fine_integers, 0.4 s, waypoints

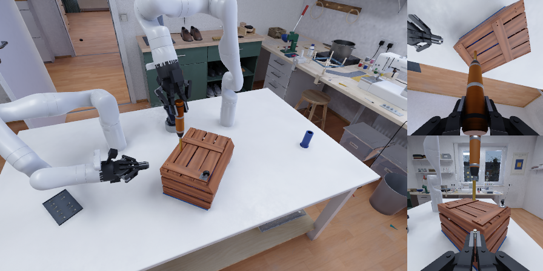R 420 -225 182, 0 99 -15, 100 0 0, 2. L 422 -65 417, 43 12 -89, -27 96 0, 31. Camera 1016 -216 807, -71 29 -64, 36 93 3
41995,-22482,18221,-13214,-13207,-11355,200,42188,-6521,41749,-3675,26542,843,3058

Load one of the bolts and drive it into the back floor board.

42008,-22521,18232,-13211,-13189,-11367,142,42276,-16281,42448,-2142,26415,532,107
